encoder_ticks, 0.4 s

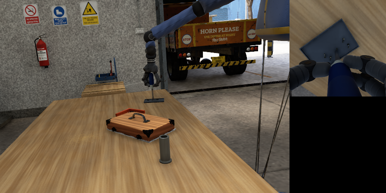R joints 75 54 -100 80 -65 -8 150, 791 -523 867, 4 -3 -100, 82 -57 5, 19, tips 0 -22 157, 15 17 159, -15 22 160. Torso joints 900. Base. Camera 543 1303 1222, 16 -96 -23, -99 -15 -8
2898,2662,909,2958,1313,1955,3758,19,0,-22,157,15,17,159,-15,22,160,900,0,0,2048

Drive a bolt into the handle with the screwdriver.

2905,2639,901,2944,1312,1959,3769,4,0,-8,151,15,9,155,-15,6,152,900,0,0,2048
